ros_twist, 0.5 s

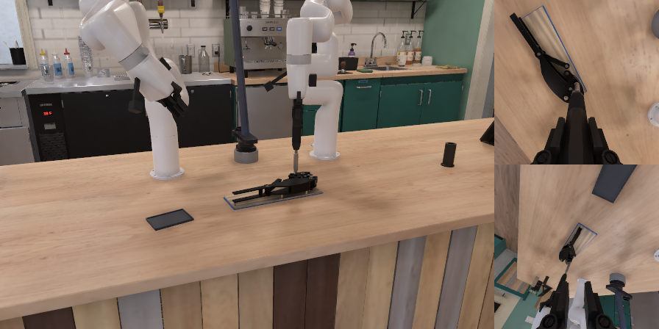R 430 -329 1079, -8 59 -80, -82 -49 -29, 19. L 336 64 1019, 0 0 -100, -92 38 0, 28. Camera 1464 -474 1268, -90 29 -32, 31 95 -1

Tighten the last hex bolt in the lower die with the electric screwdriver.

right_twist: {linear: {x: 0.000, y: 0.000, z: 0.000}, angular: {x: 0.00, y: 0.00, z: 0.00}}
right_gripper: {position: 0.018}
left_twist: {linear: {x: -0.001, y: 0.001, z: -0.017}, angular: {x: 0.00, y: 0.00, z: 0.00}}
left_gripper: {position: 0.012}
